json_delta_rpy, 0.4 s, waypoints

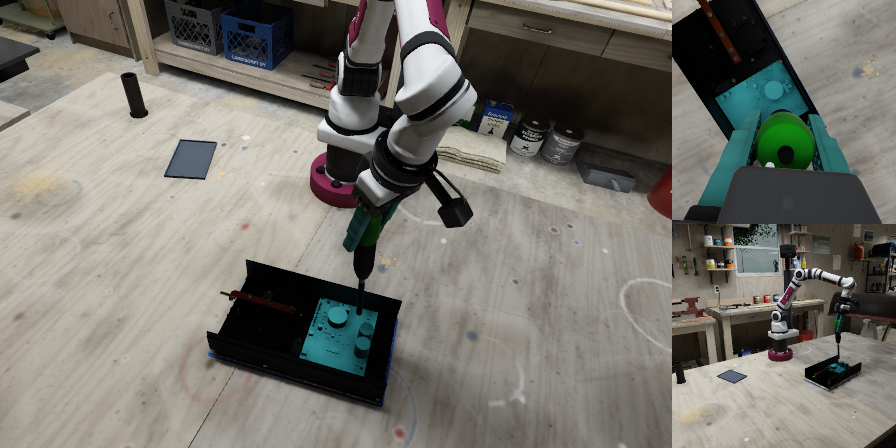R 369 141 1009, -12 -19 -98, -88 48 1, 37. Camera 760 214 1432, -67 -20 -72, -36 93 8

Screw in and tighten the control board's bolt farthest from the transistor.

{"arm": {"position": {"x": 26.3, "y": 42.5, "z": 10.0}, "rotation": {"roll": -1.6, "pitch": -1.0, "yaw": 36.1}, "grip": 0.25}}
